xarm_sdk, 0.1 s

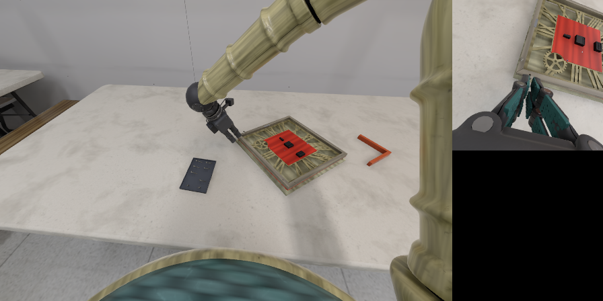R 659 35 832, 31 -44 -85, -81 -59 1, 6. Base. Head 6 44. Camera 132 9 1264, 71 8 -70, 11 -99 0
arm.set_servo_cartesian([658.6, 35.1, 831.7, 179.4, -32.1, -53.7])
arm.set_gripper_position(46)
base.move(0.0, 0.0, 0.0)
head.move(6.2, 44.4)

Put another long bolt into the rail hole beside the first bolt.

arm.set_servo_cartesian([661.8, 30.3, 830.0, 179.4, -32.1, -53.8])
arm.set_gripper_position(3)
